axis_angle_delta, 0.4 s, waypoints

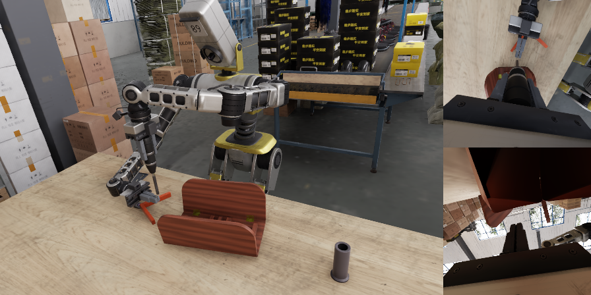R 489 -68 848, -2 100 0, -100 -2 0, 2. L 490 -47 1039, 0 0 -100, -100 -2 0, 37. Base. Camera 1087 664 1462, -74 -52 -43, -53 84 -10

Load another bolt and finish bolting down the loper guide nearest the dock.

right position: 0.0 0.4 0.2; rotation: -0.79 0.59 0.15 0.1; gripper: 0.5
left position: 0.0 0.0 0.1; rotation: -0.37 -0.50 -0.78 0.6; gripper: 0.0
base: 0.0 0.0 0.0
